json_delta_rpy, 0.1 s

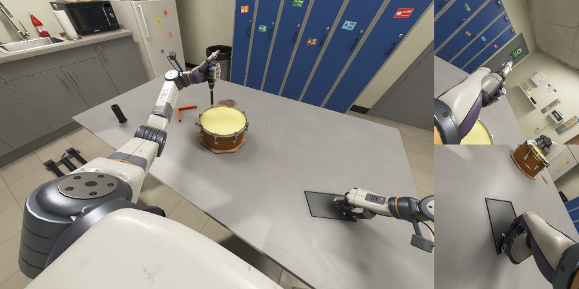R 513 -254 2, 0 0 -100, 26 97 0, 0, tips 17 41 104, 19 54 107, 7 44 64, -10 43 56, -21 41 52. L 670 369 317, -1 -100 10, -99 -1 -16, 0, tips 66 -95 80, 22 -36 67, 5 -33 65, -11 -31 64, -27 -37 69. Base. Head 32 48. Camera 117 42 559, 57 36 -74, 54 -84 0

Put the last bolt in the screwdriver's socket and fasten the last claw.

{"right": {"position": {"x": 0.4, "y": 0.3, "z": 3.5}}}
